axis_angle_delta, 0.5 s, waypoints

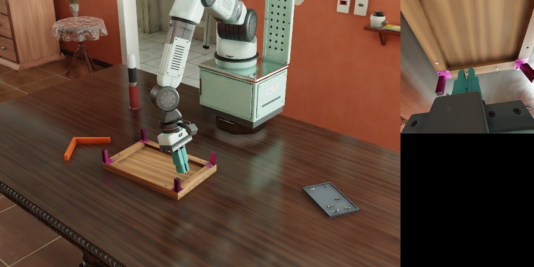R 462 125 63, -3 26 -97, -99 -11 0, 6. Camera 1365 983 815, -67 -58 -46, -65 76 0

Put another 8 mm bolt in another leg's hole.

position: 0.3 0.1 -1.7; rotation: 0.83 -0.07 -0.55 1.3; gripper: 0.3
